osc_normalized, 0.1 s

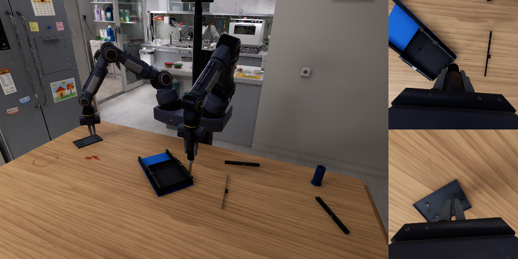R 373 -526 39, 0 0 -100, -67 75 0, 8. L 521 192 183, 0 0 -100, 1 100 0, 32. Base. Camera 1301 503 723, -83 -32 -46, -37 93 3

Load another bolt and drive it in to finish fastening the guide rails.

[-0.005, 0.000, -0.022, 0.000, 0.000, 0.000, 0.84, 0.000, 0.000, 0.000, 0.000, 0.000, 0.000, 1.00, 0.000, 0.000, 0.000]
